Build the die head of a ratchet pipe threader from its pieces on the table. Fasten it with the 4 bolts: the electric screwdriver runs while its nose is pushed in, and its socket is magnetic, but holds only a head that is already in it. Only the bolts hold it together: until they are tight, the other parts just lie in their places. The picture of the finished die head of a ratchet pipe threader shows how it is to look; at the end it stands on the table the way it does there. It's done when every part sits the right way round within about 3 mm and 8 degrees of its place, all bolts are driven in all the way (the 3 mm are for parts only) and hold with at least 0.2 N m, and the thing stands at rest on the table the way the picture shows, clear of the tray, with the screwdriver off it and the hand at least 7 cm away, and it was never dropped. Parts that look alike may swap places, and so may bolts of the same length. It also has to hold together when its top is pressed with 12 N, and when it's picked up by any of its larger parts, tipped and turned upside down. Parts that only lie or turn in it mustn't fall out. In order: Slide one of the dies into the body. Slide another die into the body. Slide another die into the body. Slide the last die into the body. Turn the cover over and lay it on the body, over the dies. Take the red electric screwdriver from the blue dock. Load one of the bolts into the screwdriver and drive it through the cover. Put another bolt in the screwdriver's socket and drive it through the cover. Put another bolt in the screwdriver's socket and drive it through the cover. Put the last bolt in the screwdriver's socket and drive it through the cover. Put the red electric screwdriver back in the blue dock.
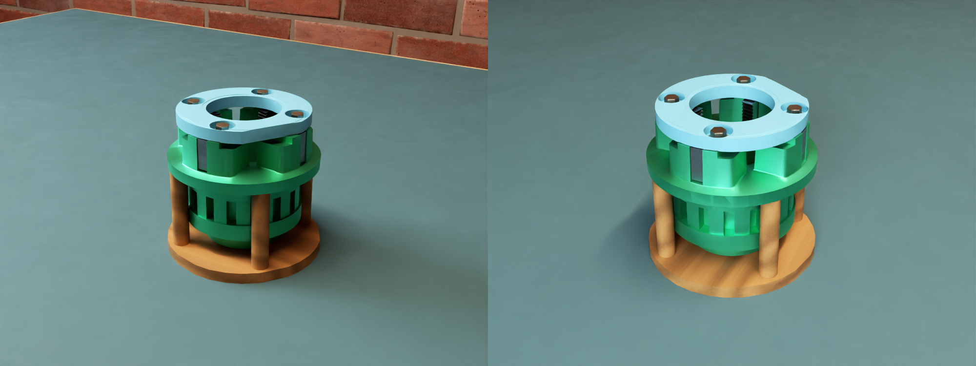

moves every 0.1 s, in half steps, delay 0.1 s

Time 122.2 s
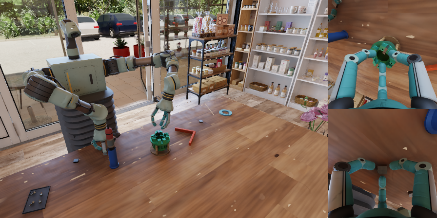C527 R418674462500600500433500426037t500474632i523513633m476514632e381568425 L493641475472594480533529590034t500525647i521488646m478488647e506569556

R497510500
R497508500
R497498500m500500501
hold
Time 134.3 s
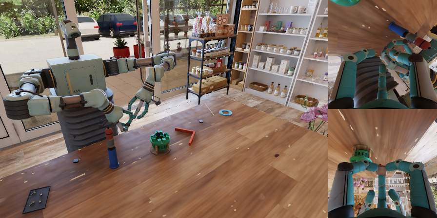C527 R451637468546583533484471594020t500481631i516508632m484508632e363580414 L460625474455583467513469406039t500527647i524487647m476486647e506572562

hold
hold
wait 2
Rt500513491
hold
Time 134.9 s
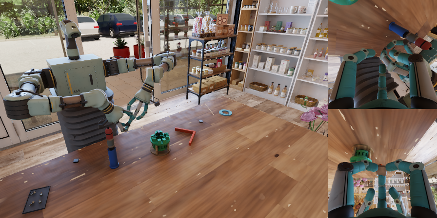C527 R451637468546583533484471594020t500481631i516508632m484508632e364580414 L459626474455583467513469406039t500527647i524487647m476486647e506572561

hold
hold
hold
hold
hold
hold
hold
hold
hold
Ri488491492
hold
Rm514492489
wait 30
Ri488492492
hold
hold
Rm515492488
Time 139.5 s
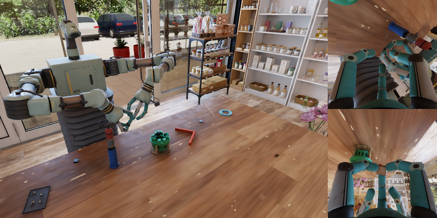C527 R451637468546583533484471594020t500481632i516508632m484508632e364580414 L459626474455583467513469406039t500527647i524487647m476486647e506572561

hold
hold
hold
hold
hold
hold
Rt500512491
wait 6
L496500501503498500500
L494502500507496501500
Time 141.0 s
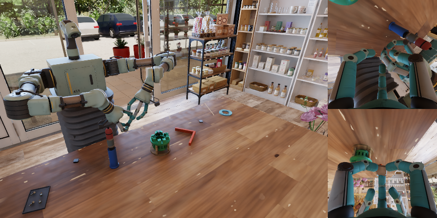C527 R451637468546583533484471594020t500481632i516508632m484508632e364580414 L459626474455583467513469406039t500527647i524487647m476486647e506572561

L491510497516492501500
L490516493523488503500
L489522492528486503500
L486522492528486503500
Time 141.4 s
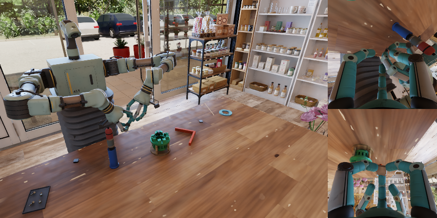C527 R451637468546583533484471594020t500481632i516508632m484508632e364580414 L459628473456585473519479404039t500527647i524487647m476486647e506571557

L484522493523488503500
L484520493514492503500
L484518496507496501500
L483516494
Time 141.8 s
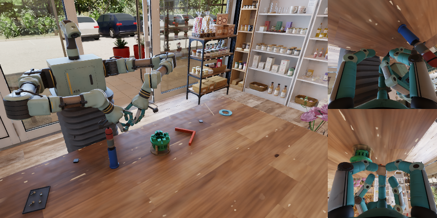C527 R451637468546583533484471594020t500481632i516508632m484508632e364580414 L456633472455588481526493404039t500527647i524487647m476486647e505571549

L486512494
Rm514491488 L489508494
L494504497
hold
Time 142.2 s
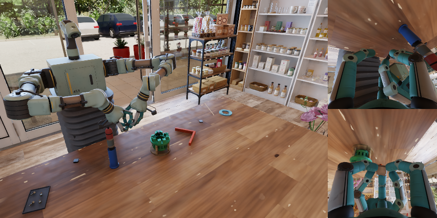C527 R451637468546583533484471594020t500481632i516508632m484508632e364580414 L454636471455588482526493404039t500527647i524487647m476486647e505572547

hold
hold
hold
hold
hold
Lm500501499
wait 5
Lm500500501
Ri487492491
Lt500494500i493504500m506504500
Li491505500m509505500
Rm515492488 Lt500494500i495502500m505503500
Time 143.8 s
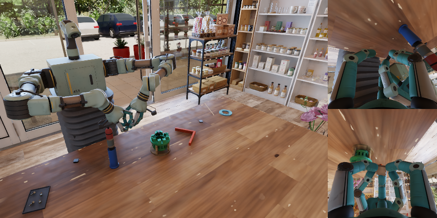C527 R451637468546583533484471594020t500480632i515507632m484508632e364580414 L454636471455588482526493404033t500524647i521488647m478487647e505573547

Rt500512492 Lt500499500i495502500m505503500
Lt500496498i497502498m503502498
Lt500493497i493504497m508505496
Lt500489495i490506494m512507493
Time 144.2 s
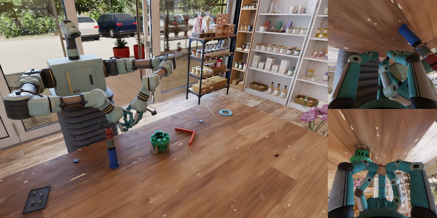C527 R451637468546583533484471594020t500481632i515508632m484508632e364580414 L454636471455588482526493404024t500522647i515491646m482489647e505573547

Lt500490496
Ri488491492 Lt500490496m511508494
Lm510509495
Lm509510495
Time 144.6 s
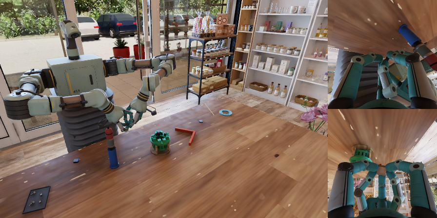C527 R451637469546583533484471594020t500481632i515508632m484508632e364580414 L454636471455588482526493404015t500520646i506496641m484488646e505573547

Li500500501
hold
hold
Rm515491488
hold
hold
hold
hold
Lm509510494
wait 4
Ri488492492m514492488 Lm509511494
Rt500506496i494496496m507496495
Rt500499500i499500500m500500501
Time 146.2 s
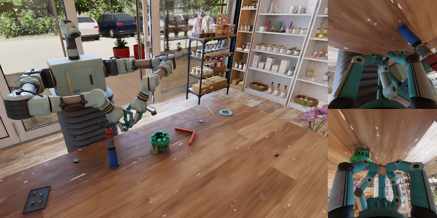C527 R451637468546583533484471594020t500481632i515508632m484508632e364580414 L454636471455588482526493404015t500520646i506496642m484489646e505573547

Rt500498500i501501500m499501500
Rt500497500i502501500m498502500
Rt500496500i503501499m497502499
Rt500494501i507504500m494503500
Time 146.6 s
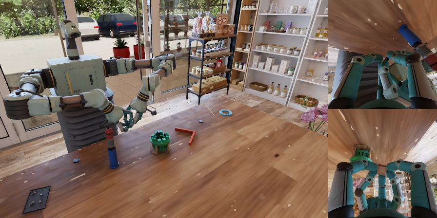C527 R451637468546583533484471594025t500478632i517509633m482510632e364580414 L454636471455588482526493404015t500520646i506496642m484489646e505573547

Rm495503500
R497498503t500498500i504503500 Lm508511495
Ri501501500
Lm508512495
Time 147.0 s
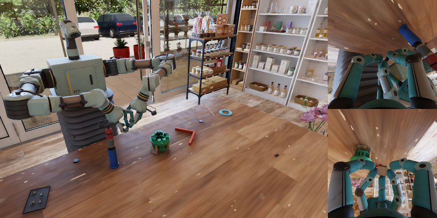C527 R451637468546583533484471594036t500473632i523513632m477513632e364580414 L454636471455588482526493404015t500520646i506496642m484489646e505573547

hold
hold
hold
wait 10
Lm507513494
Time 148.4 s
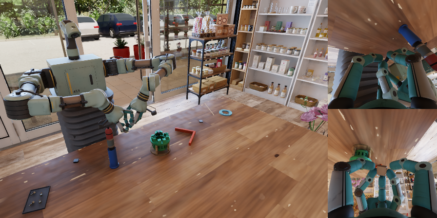C527 R451637468546583533484471594037t500474632i523513632m477513632e364580414 L454636471455588482526493404015t500520646i506496642m484489646e505573547

hold
hold
hold
hold
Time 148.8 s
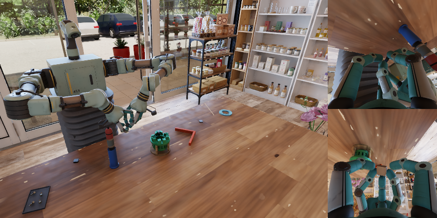C527 R451637468546583533484471594037t500474632i523513632m477513632e364580414 L454636471455588482526493404016t500520646i506496642m484490646e505573547

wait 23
R494494500
R493488499
R487478493
R482464487
R472454483
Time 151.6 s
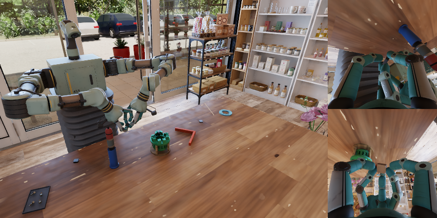C527 R450635468546583533484472594037t500474632i523513632m477513632e363579414 L454636471455588482526493404016t500520646i506496642m484490646e505573547

R463446481500500503500 L499496501499504499500
R453452482499502504500e460462489 L506496500497510494500
R443468486499504507500 L514498500493520490500
R429492495497508511500 L524498498489532486500
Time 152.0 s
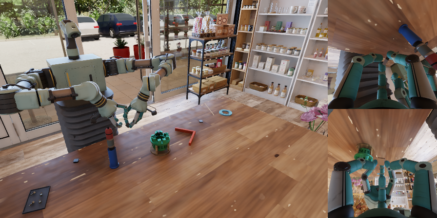C527 R444627464545583532485472595037t500474632i523513632m477513632e356573412 L455636471456588482522492403016t500520646i506496642m483490646e505572547

R412518504496512518500 L534500497481544482500
R404534506495516523500 L544498495480552478500
R398544504493518524500 L548498497479556476500
R400550497493518524500 L549498495480558475500
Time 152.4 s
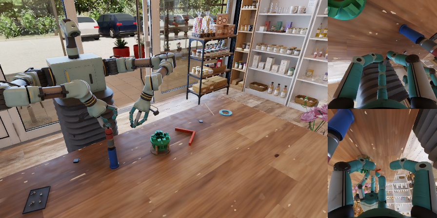C527 R428630464538589526496473596037t500474632i523513632m477513632e348569410 L462636470462591484493480402016t500520646i506496642m483490646e505570546

R404552487492518526500e463498495 L551498494480562475500
R408554477490520527500 L551498494483564475500e494486486
R411556474490522527500 L549498495484566476500
R412556470490522527500i500501500m500501500 L549494495484566476500
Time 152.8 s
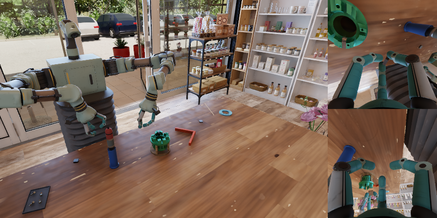C527 R410641461526595518512479597037t500474632i523513632m477513632e341569409 L472637469471595486453473416016t500520646i506496642m483490646e504569545

R413560465489522526500 L549498498487566476500
R418562455487522524500 L552498498487568476500
R427562445487522524500e475514497 L554498497489568477500
R439560443486520523500 L552498495490568476500
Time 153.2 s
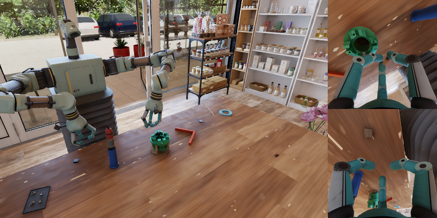C527 R395652453513599508528488595037t500474632i523514632m477514632e335572408 L482636468479597489419476446016t500520646i506496642m483490646e503566544

R451556447487518518500 L551498494491566477500
R461552459489514514500 L551498494494566477500
R473548473493508510500 L551498497496566479500
R484538487 L548500497497564480500
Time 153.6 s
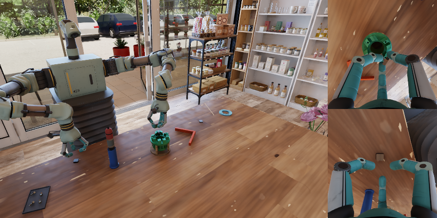C527 R386663443502600501539499592037t500474632i523514632m477514632e332575408 L493637467489599490402487485016t500520646i506496642m483490646e502564542

R494526494497502503500 L547502498498562482500
R497516500 L541506498500554483500
L531512500500542486500
L521520498501530490500
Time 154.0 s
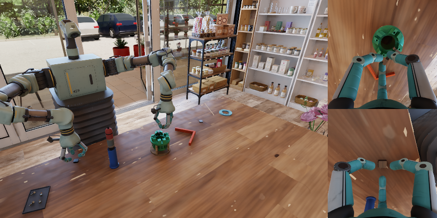C527 R385668442500600499540501592037t500474632i523514632m477514632e332579407 L501638466497600492403498522016t500520646i506496642m483490646e502563540

L508526500500516494500
L503524500
L500518503e500506492
L499508501500500500500
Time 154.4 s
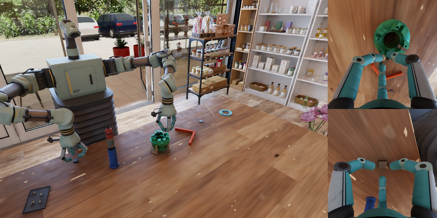C527 R385668442500600499540501592037t500474632i523514632m477514632e332579407 L504643466499600493405501532016t500520646i506496642m483490646e502565539

hold
hold
L499498501
hold
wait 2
